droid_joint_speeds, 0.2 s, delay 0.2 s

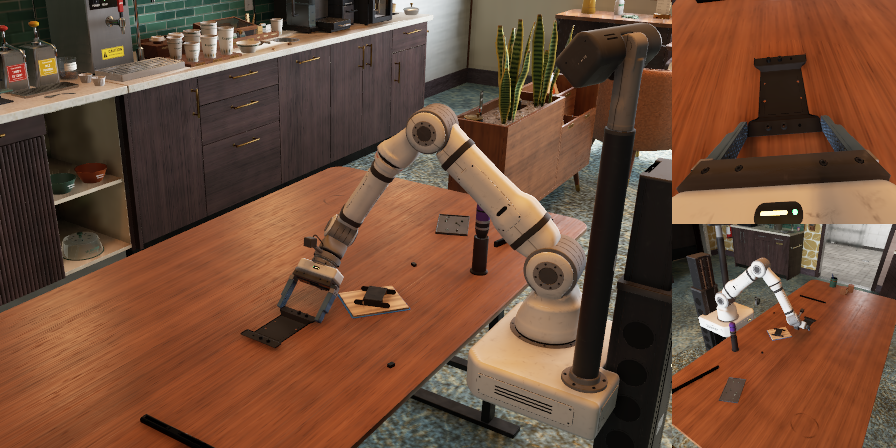R joints -8 43 105 70 52 -139, 584 237 16, 0 75 -66, 100 0 1, 104. Torso joints 380. Base. Camera -446 1516 930, 54 -75 -39, -81 -58 0

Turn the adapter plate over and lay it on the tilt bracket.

[-0.02, -0.12, 0.00, -0.10, 0.02, 0.16, 0.11, 0.000, 0.000, 0.000, 0.00]
